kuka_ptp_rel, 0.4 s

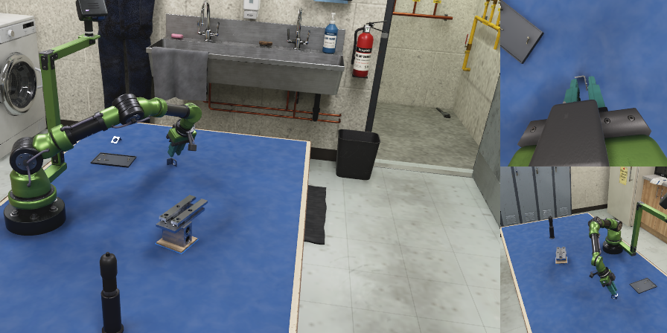R joints -26 64 47 62 -33 74 -104, 294 485 60, -37 33 -87, 66 75 0, 20. Camera 770 -1210 832, -10 90 -42, 99 14 6

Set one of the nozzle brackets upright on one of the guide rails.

PTP_REL {A1 -0.03, A2 1.62, A3 -0.44, A4 -0.77, A5 -0.15, A6 -0.69, A7 -0.70}
